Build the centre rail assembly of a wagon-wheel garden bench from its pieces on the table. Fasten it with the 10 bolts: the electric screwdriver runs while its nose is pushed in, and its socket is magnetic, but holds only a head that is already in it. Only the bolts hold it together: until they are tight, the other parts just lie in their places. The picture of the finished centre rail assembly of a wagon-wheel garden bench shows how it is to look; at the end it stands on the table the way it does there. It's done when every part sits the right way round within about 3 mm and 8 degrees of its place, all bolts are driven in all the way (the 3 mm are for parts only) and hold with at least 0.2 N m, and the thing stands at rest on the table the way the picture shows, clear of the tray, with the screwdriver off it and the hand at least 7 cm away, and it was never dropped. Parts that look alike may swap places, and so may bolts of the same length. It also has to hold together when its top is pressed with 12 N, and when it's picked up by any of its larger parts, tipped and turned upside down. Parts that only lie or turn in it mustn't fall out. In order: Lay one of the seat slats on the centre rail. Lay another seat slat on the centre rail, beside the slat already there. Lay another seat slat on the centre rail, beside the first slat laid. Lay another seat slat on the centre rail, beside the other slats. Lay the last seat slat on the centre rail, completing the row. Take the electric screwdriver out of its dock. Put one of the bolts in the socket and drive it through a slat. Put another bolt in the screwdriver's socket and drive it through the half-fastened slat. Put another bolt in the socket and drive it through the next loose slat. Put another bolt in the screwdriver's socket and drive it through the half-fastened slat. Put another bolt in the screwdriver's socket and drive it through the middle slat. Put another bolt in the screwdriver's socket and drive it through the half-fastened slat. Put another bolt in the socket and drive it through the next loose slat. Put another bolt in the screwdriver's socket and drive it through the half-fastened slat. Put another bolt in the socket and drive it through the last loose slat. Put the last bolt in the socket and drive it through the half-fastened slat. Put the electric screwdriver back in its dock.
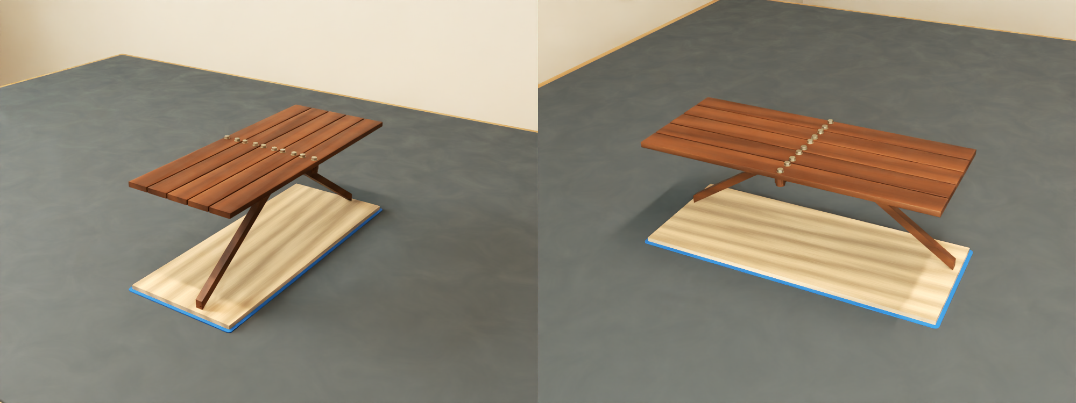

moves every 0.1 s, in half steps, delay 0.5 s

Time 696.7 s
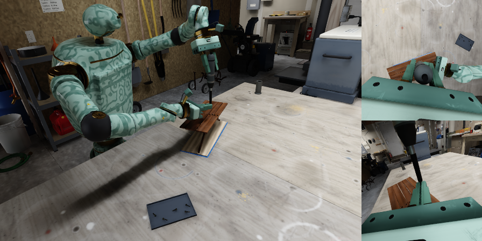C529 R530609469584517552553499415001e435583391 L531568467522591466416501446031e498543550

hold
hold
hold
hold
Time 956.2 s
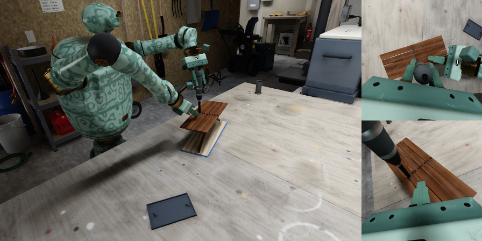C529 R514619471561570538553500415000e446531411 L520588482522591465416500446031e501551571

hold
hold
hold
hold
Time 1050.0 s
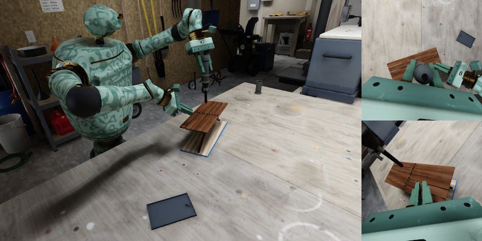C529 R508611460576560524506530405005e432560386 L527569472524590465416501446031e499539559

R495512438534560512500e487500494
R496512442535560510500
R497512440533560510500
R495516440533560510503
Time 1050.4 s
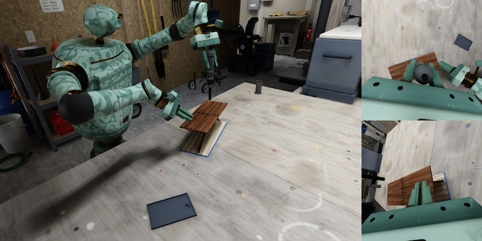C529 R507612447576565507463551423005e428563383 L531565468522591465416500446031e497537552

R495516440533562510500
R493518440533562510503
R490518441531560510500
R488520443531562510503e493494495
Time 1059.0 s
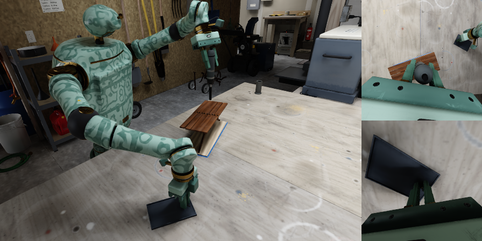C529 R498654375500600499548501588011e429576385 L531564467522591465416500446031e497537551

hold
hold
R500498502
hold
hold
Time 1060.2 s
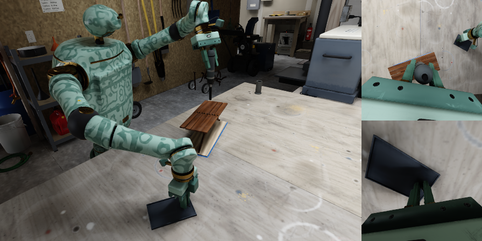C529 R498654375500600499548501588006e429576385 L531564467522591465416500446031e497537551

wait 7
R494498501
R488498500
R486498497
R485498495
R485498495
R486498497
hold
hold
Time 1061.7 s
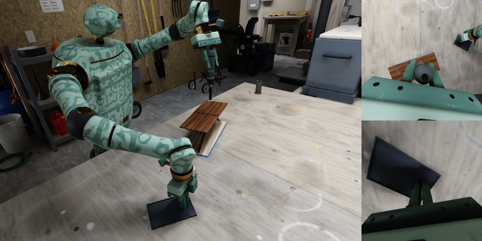C529 R497654375500600499548501588006e428576384 L531564467522591465416500446031e497537551

hold
hold
hold
hold
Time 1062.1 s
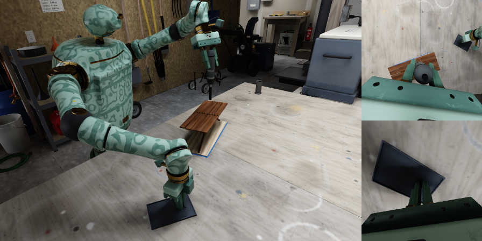C529 R494654374500600499548501588006e425575382 L531564467522591465416500446031e497537551

hold
hold
R498498502500500500514
R498498502500502500505
hold
R498500500500500498500
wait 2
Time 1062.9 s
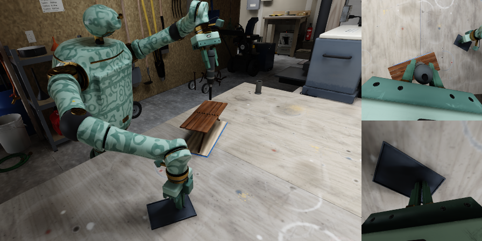C529 R494654374500600499548501588006e425575382 L531564467522591465416500446031e497537551

hold
hold
hold
hold
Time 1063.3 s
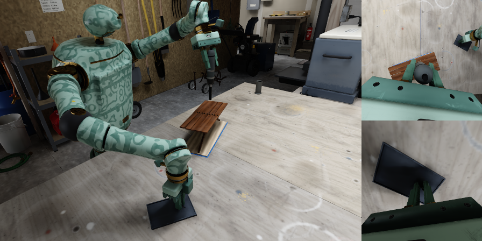C529 R493654374500600500549500587011e425575382 L531564467522591465416500446031e497537551

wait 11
R500494500
R500486502
R502476500
R509472496500498500500
R518472491500498500503
R520476489500500500500
R516480493500502500500
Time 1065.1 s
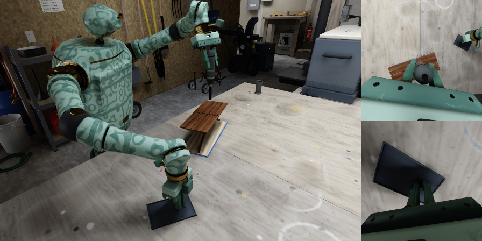C529 R494653374500600500548500587011e425575382 L531564467522591465416500446031e497537551

hold
R500496500
hold
hold
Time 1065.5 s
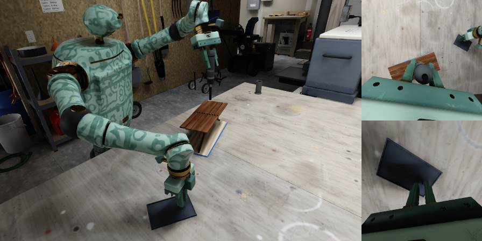C529 R496648372500600500548500588014e426573382 L531564467522591465416500446031e497537551

hold
hold
hold
hold
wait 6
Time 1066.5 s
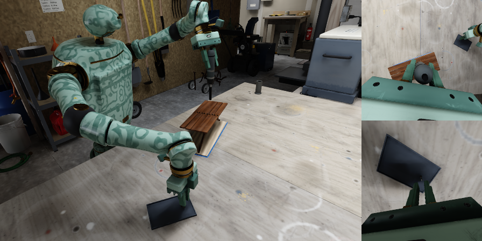C529 R498647371500600500548500587014e428573383 L531564467522591465416500446031e497537551

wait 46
R500498500500500500496
R498504500
R498516500500498500500
R498522500
R498522502500498500500
R498520500
R498518500
R500512500
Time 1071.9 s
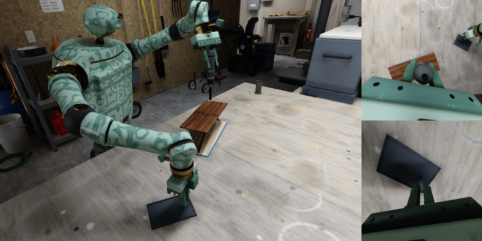C529 R498647371500600500548500588010e428573384 L531564467522591465416500446031e497537551

R500504502
hold
hold
hold
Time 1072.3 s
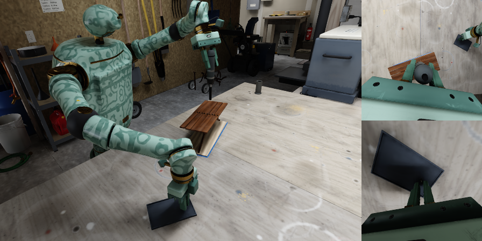C529 R497652371500600500547500588010e429576385 L531564467522591465416500446031e497537551

hold
hold
hold
hold
hold
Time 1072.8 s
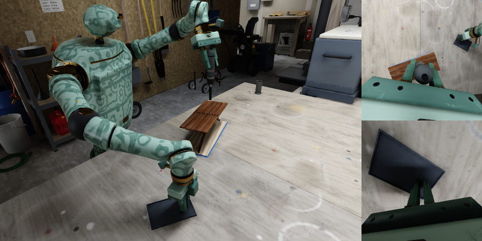C529 R497654371500600500547500588010e429577385 L531564467522591465416500446031e497537551

R498502500
R498504500
R500504500
R500498500
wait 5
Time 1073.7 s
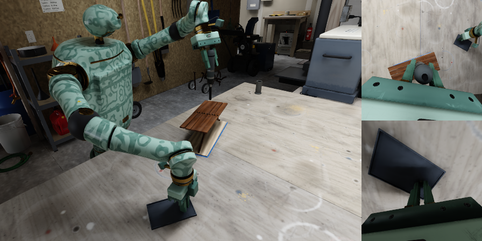C529 R497654371500600500547500588010e429577385 L531564467522591465416500446031e497537551

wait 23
R498498502
hold
R498498502
R498498502500500500490
hold
hold
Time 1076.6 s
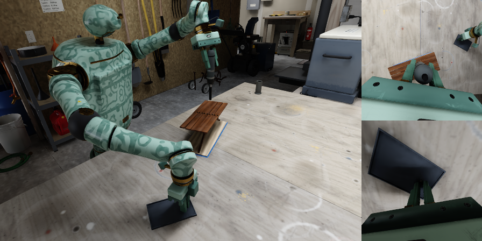C529 R497654371500600500547500588010e429577385 L531564467522591465416500446031e497537551

hold
hold
hold
hold
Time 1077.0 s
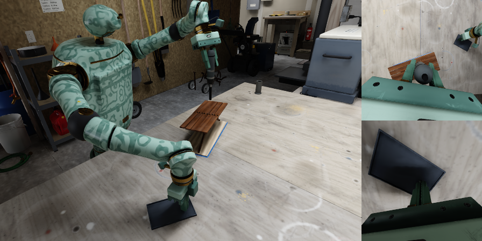C529 R497654371500600500547500588001e429577385 L531564467522591465416500446031e497537551

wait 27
R500484502
R500468502498498500500
R502456511496486497500
R502454521493472495500
R508458534489456492500
R512468545486444489500
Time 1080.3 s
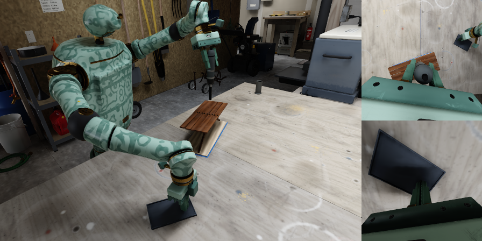C529 R497654371500600500547500588001e429577385 L531564467522591465416500446031e497537551

R513476549484438487500
R513480549482436487500
R515482552482436487500
R515482552482436489500
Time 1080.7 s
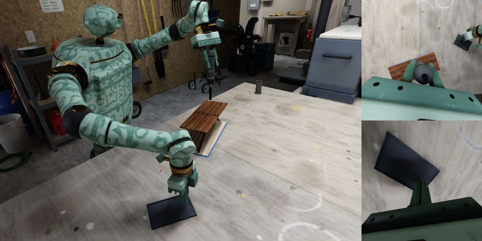C529 R498646374502600497538502593001e426573382 L531564467522591465416500446031e497537551

R513480549480436488500e491494494
R513478549480438486500
R513478549478440486500
R513480549478440486500
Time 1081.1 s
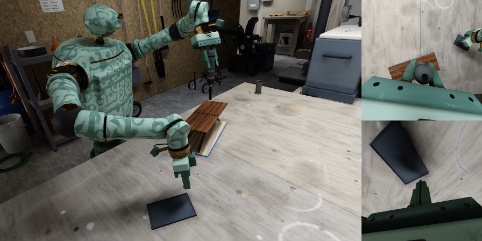C529 R501641384514598488495512599001e422571380 L531564467522591465416500446031e497537551

R515480554477438483500
R513480553475438483500
R513478553475440483500
R513476553473442483500
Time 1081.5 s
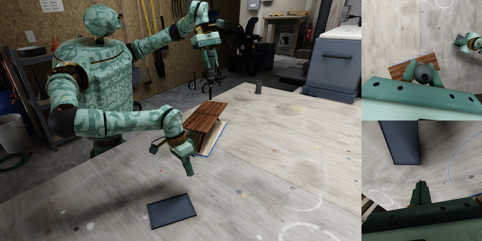C529 R504637394530594485453529584001e420570379 L531565467522591465416500446031e497537551

R512476555471442480500e498498500
R512478555471444480500
R512478555471444478500
R512478555469444478500
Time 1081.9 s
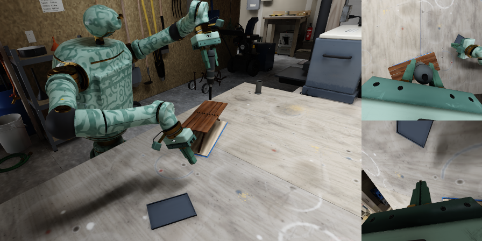C529 R507633405547587486427548548001e419571378 L531564467522591465416500446031e497537551

R513476553468446476500
R515478554466448473500
R515478554466448473500
R513478553467450471500
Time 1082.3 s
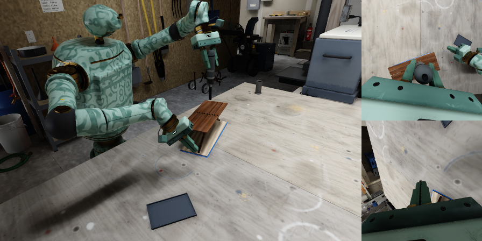C529 R510628417563577492423563503001e419572378 L531564467522591465416500446031e497537551

R511476553465452469500
R507476552463452467500
R506474554463454467500
R504474556464456465500
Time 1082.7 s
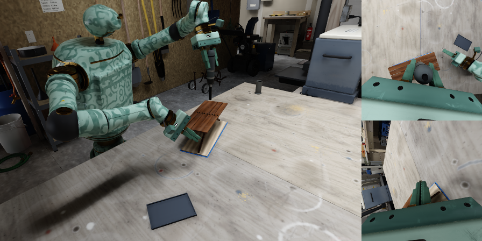C529 R513624428576565502442570459001e419573379 L531564467522591465416500446031e497537551

R506474556464458463500
R510476557463458461500
R512476555463460459500e518508511
R511476553465462459500
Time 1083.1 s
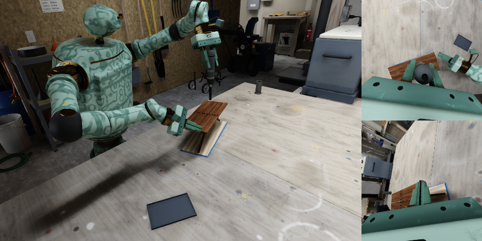C529 R516619439585550517478563425001e420575379 L531564467522591465416500446031e497537551

R515476554468468462500
R523480551472474466500
R532484547480480476500
R535488541488486486500
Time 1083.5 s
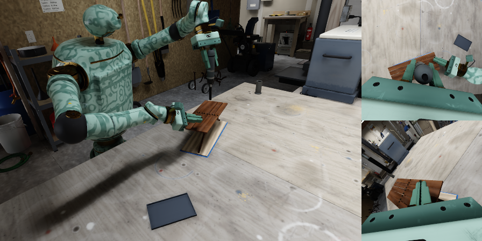C529 R518614451588533533519539410001e422577381 L531564467522591465416500446031e497537551

R535492533495494493500
R531494522
R518496511
hold
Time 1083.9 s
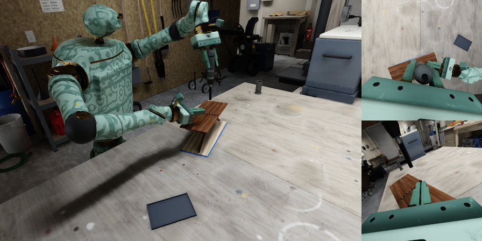C529 R522609462586519548547508412001e428579384 L531564467522591465416500446031e497537551

hold
hold
hold
R498498500498500500500
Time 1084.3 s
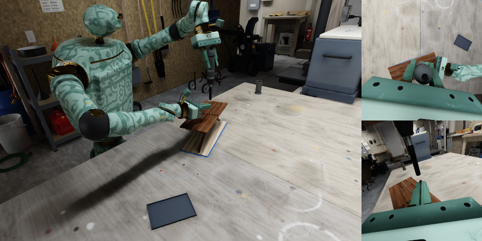C529 R530608469584516552553500415001e435580390 L531564467522591465416500446031e497537551

hold
hold
hold
hold
hold
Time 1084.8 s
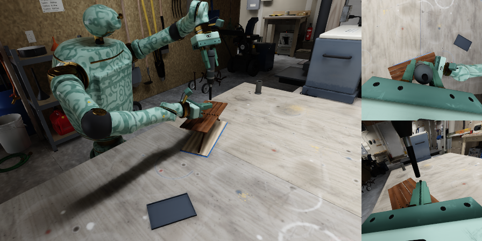C529 R531608469584516552553500415001e436580391 L531564467522591465416500446031e497537551

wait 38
L498498500
L498504500
L498508498
L500508498
L498508500
L498506502
L498502502
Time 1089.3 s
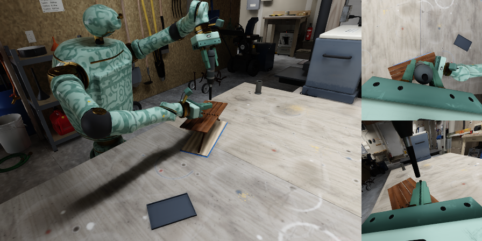C529 R530608469584516552553499415001e436580390 L531564467522591465416500446031e497537551

hold
L498500500
L500500498
hold
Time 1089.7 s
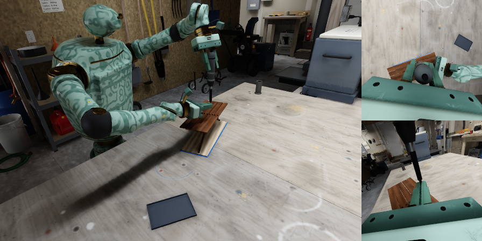C529 R530608469584516552553499415001e436580390 L532567467522591465416500446031e497538551

L499498504
L495498507
L494498501
L497498495
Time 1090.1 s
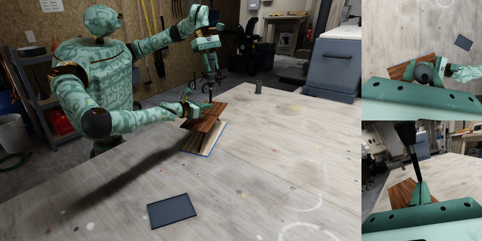C529 R530608469584517552553499415001e436580390 L532568467522591465416500446031e497539551

L501500496
L504500503
L497498506
L493498503
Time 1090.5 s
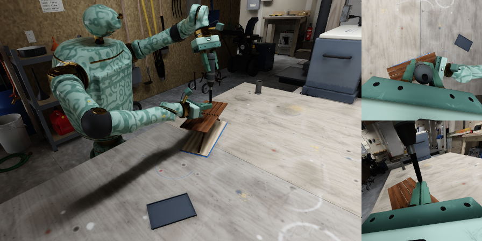C529 R530608469584517552553499415001e436580390 L531568467522591464416500446031e498539552

L494498497
L501498494
L500498498
L497498504
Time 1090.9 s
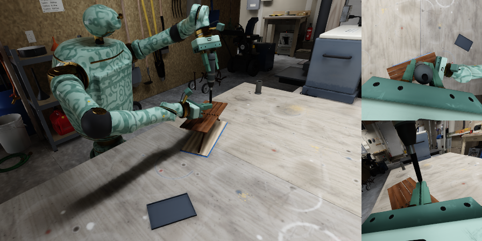C529 R530608469584517552553499415001e436580390 L532568467522591465416499446031e497539551

hold
hold
hold
hold
